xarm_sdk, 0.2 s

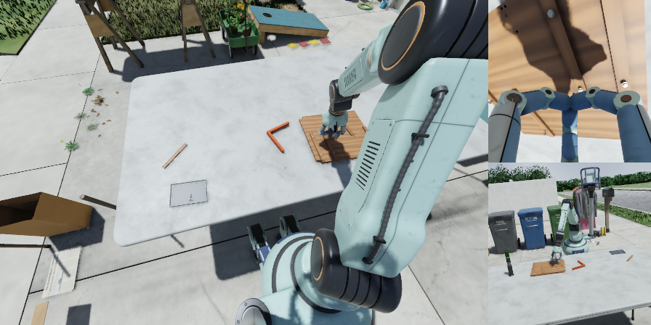R 403 -300 60, 0 -29 -96, 82 55 -16, 0, tips 0 -7 132, 7 5 133, -7 4 132. Base. Head -14 62. Camera 41 194 650, 46 -11 -88, -24 -97 0
arm.set_servo_cartesian([403.3, -300.0, 59.5, -170.3, 13.9, 126.1])
arm.set_gripper_position(0)
arm.move_thumb(0.0, -7.0, 132.4)
arm.move_index(6.9, 4.6, 132.8)
arm.move_middle(-6.8, 4.1, 131.9)
base.move(0.0, 0.0, 0.0)
head.move(-14.0, 61.9)

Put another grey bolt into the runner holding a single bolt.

arm.set_servo_cartesian([406.0, -334.2, 60.6, -169.8, 15.0, 122.2])
arm.move_thumb(0.0, -5.0, 131.6)
arm.move_index(1.0, 0.7, 127.8)
arm.move_middle(-2.9, 1.7, 128.5)
base.move(-0.2, 0.0, 0.0)
head.move(-14.2, 61.8)
